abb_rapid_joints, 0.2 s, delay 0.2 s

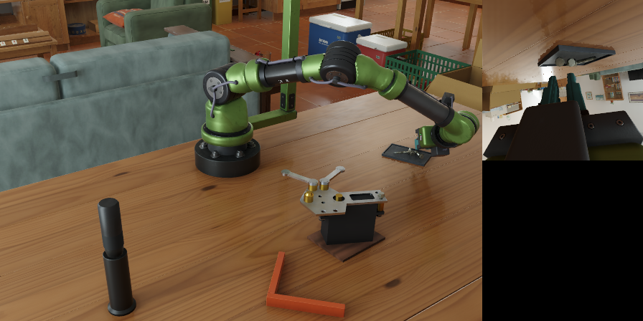R joints -18 67 39 68 -8 86 39, 269 431 48, -71 41 -57, -49 -87 -1, 16. Camera 1062 -653 647, -74 49 -46, 55 84 0
MoveAbsJ [-18.3,67.4,38.9,67.5,-8.0,85.8,38.8], vmax, fine, tool0;
g_MoveTo 16.2;

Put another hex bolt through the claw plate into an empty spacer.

MoveAbsJ [-18.5,67.9,38.7,67.5,-8.0,85.4,38.7], vmax, fine, tool0;
